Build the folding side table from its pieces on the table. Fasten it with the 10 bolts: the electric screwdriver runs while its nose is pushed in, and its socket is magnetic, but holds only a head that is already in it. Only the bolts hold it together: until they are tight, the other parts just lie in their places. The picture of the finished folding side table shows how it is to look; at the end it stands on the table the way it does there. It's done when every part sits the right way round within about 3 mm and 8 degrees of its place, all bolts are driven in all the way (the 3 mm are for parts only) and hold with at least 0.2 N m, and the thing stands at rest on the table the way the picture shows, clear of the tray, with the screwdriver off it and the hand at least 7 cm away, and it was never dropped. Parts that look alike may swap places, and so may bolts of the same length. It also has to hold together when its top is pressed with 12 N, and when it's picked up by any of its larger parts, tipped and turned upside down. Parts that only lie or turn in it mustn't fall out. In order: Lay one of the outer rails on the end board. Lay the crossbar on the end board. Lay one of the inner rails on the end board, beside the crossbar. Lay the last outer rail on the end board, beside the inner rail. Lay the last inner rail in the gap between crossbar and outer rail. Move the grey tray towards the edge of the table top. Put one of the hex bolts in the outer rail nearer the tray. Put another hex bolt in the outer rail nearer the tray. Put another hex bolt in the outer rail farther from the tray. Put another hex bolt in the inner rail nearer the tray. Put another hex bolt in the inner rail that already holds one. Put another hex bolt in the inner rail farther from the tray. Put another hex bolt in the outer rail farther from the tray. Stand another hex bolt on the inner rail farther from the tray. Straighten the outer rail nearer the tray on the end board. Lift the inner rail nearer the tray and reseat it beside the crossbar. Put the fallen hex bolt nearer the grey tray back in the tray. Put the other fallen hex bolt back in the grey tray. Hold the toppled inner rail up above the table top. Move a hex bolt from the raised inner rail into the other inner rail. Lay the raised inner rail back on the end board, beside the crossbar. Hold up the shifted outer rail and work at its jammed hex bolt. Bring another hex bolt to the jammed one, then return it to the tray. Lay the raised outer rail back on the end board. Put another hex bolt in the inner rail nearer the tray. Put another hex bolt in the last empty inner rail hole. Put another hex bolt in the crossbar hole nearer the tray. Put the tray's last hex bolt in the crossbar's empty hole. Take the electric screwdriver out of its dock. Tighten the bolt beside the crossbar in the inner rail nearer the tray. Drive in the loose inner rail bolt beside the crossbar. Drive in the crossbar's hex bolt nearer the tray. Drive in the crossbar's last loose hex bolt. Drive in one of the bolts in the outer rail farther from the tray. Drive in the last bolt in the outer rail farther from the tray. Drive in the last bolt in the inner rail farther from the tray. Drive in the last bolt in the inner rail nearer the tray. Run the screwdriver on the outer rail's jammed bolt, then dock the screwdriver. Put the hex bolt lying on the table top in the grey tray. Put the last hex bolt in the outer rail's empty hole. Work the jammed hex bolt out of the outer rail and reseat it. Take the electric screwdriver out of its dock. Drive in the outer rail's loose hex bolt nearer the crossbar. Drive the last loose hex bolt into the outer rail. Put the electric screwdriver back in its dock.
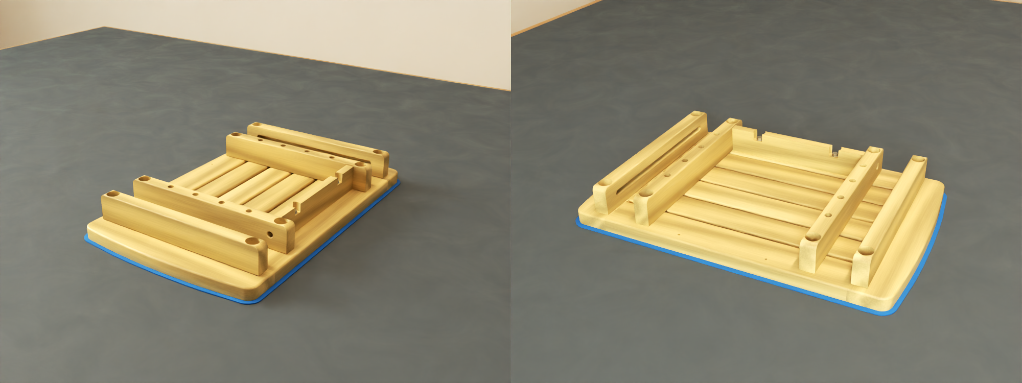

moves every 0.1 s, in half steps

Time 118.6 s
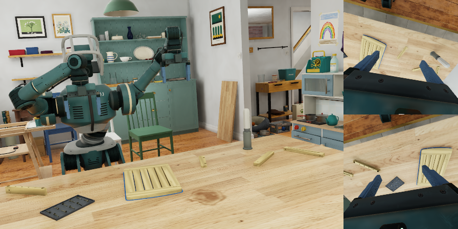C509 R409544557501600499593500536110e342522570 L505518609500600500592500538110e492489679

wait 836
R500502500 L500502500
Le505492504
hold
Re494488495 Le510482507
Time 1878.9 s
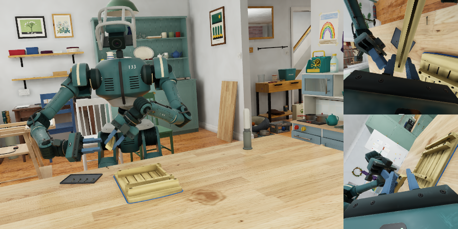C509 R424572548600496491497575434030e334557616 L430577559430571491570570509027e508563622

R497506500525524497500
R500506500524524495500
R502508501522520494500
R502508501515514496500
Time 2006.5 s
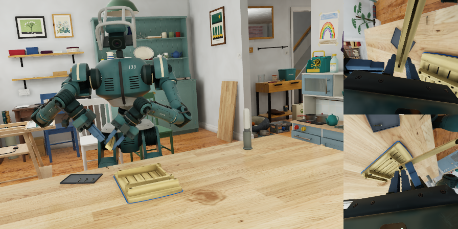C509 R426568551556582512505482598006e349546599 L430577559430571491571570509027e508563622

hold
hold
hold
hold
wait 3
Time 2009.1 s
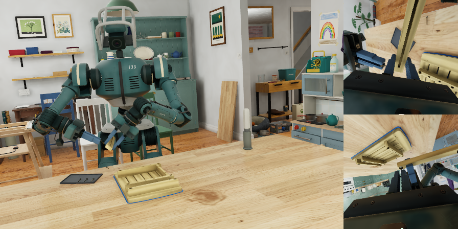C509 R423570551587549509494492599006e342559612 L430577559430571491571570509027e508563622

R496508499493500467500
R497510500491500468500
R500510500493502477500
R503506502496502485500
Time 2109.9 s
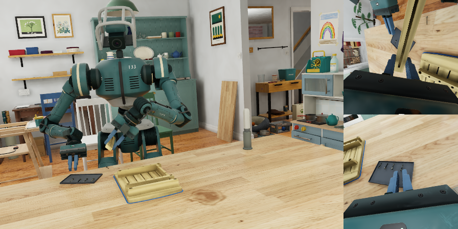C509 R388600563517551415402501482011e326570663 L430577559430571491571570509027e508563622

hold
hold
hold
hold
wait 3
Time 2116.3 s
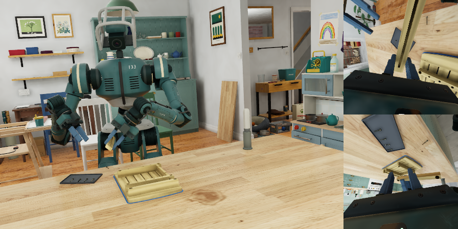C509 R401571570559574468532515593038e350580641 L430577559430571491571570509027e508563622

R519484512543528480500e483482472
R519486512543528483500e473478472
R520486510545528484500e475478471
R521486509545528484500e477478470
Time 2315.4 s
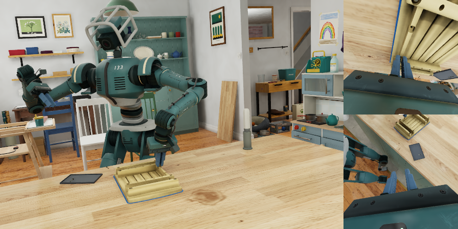C509 R356536611558577474477486404024e303540681 L481597548481590539407497463006e528527589

hold
L500500500
L499500502
L497502500
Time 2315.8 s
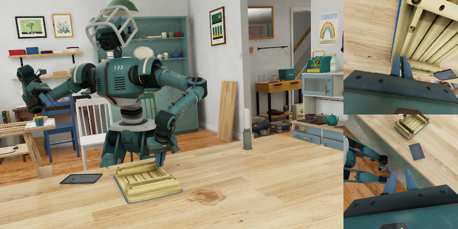C509 R356536612558577474477486404024e303540681 L481597548481590539407497462006e528527589

L501502498
hold
L500502500
hold
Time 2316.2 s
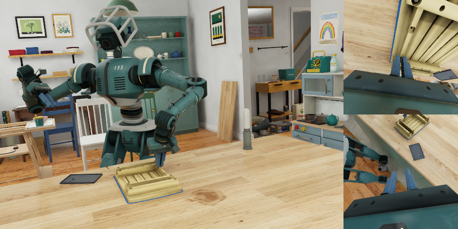C509 R356536612558577474477486404024e303540681 L481597548481590539407497462006e527527589

L499502502
L499502502
hold
hold
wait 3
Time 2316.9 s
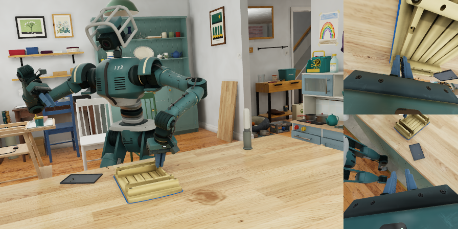C509 R356536611558577474477486404024e303540681 L481598548481590539407497462006e527527589

hold
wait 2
L500500500500500500514
L500500500500500500504
hold
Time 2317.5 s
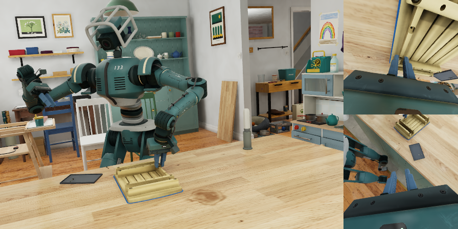C509 R356536612558577474477486404024e303540681 L481598548481590539407497462013e527527589

hold
hold
hold
hold
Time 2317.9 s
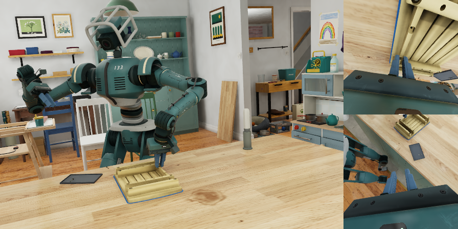C509 R356536612558577474477486404024e303540681 L481598548481590539407497462010e527527589

hold
hold
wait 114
L500490500
L500472500
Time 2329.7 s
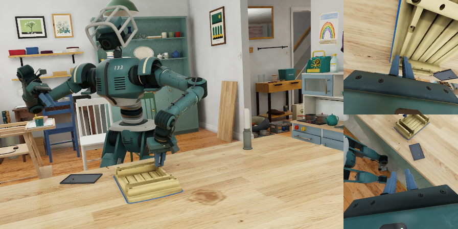C509 R356536611558577474477486404024e303540681 L481596548481590539407497462010e528527589

L488454503494502501500
L466442509485504504500
L442452514474506505500
L419470517461510505500
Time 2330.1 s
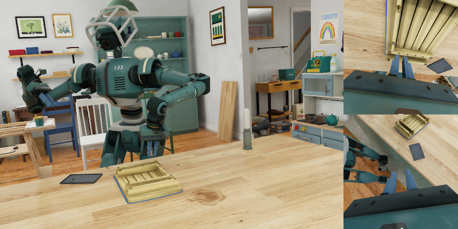C509 R356536612558577474477486404024e303540681 L472586550480595525406489467010e531523592

L407488517452512507500
L401496515448512506500
L401500515446514504500
L398504515446514502500
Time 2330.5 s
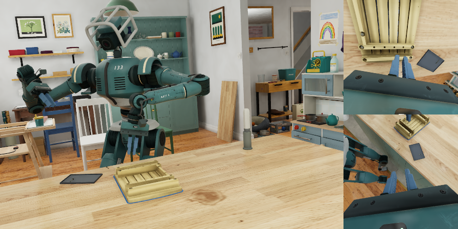C509 R356536612558577474477486404024e303540681 L450585554478597489404477484010e531524591

L398508515446514499500e451528468
L396510514445514496500
L399512514444512495500
L403514512443510492500
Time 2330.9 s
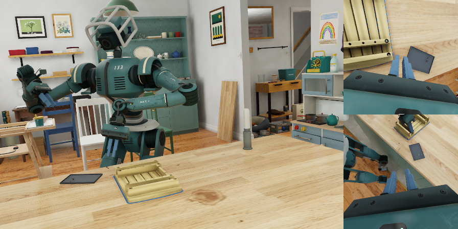C509 R356536611558577474477486404024e303540681 L428588557479586454403478503010e517532584

L405514513444510490500
L404514515444508488500
L404516517446506484500
L404520520451506485500
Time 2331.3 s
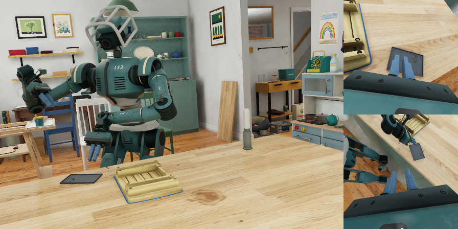C509 R356536611558577474477486404024e303540681 L407591561483564425401492515010e491545580

L413526519461504488500e380536512
L425534516473502492500
L444534510484500495500
L470532507
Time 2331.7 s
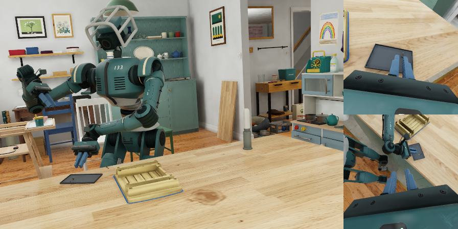C509 R356536612558577474477486404024e303540681 L393598564486550414401500516010e470553583

L486524505
hold
hold
hold
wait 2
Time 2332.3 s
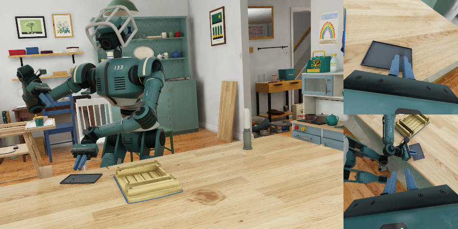C509 R356536612558577474477486404024e303540681 L392600564486550415401500516010e468554585

hold
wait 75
L498502493
L493506480500502500500
L490512467
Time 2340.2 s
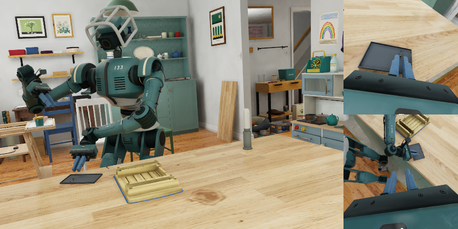C509 R356536612558577474477486404024e303540681 L391601561485550415401500517010e468554584

L490516460
L492518464
L495516474
L496514485
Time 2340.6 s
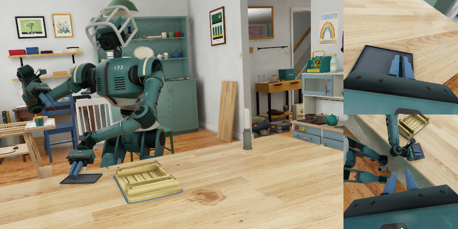C509 R356536611558577474477486404024e303540681 L389605555485550415402500517010e467553584

L497510490
L498508496
L501506498
L502506501
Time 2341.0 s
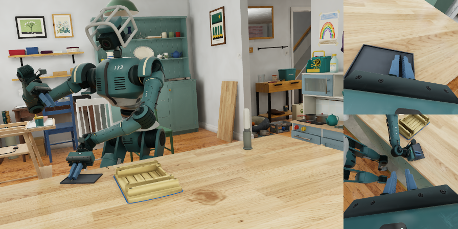C509 R356536612558577474477486404024e303540681 L389607554485550415402500517010e466554585

hold
L502502501503500500500
L500502500503500500490
hold
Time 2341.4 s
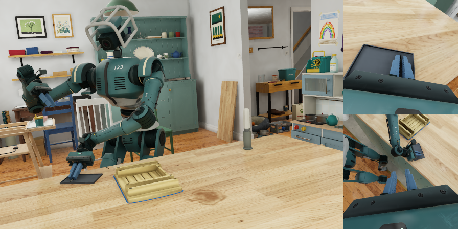C509 R356536612558577474477486404024e303540681 L389607554485551415402500517007e467554585

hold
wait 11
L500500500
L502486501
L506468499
